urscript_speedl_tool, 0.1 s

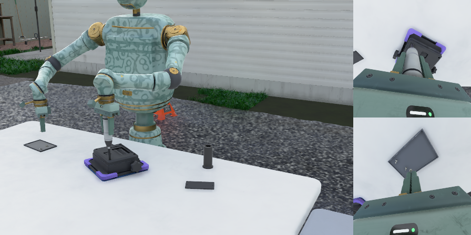R -674 655 1968, 2 100 -6, -43 6 90, 2. L -284 541 1599, 0 100 -2, -71 1 70, 34. Base. Camera 742, 0 29 96, 100 1 0

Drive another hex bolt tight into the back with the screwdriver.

speedl(in_tool([-0.127, -0.176, -0.005, 0.86, 0.42, -1.07]), a=5) # right
rq_move(255) # right
speedl(in_tool([0.000, 0.000, 0.000, 0.00, 0.00, 0.00]), a=5) # left
rq_move(255) # left
set_base([0.000, 0.000, 0.00])
